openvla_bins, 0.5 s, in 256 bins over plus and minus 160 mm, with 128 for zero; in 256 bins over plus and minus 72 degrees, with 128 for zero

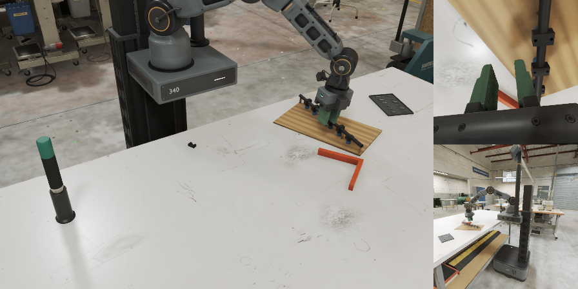R 344 -81 1279, -10 80 59, 90 -17 39, 25. Base. Camera 732, -1 -82 -57

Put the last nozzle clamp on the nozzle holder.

35 136 122 142 103 142 67 128 128 128
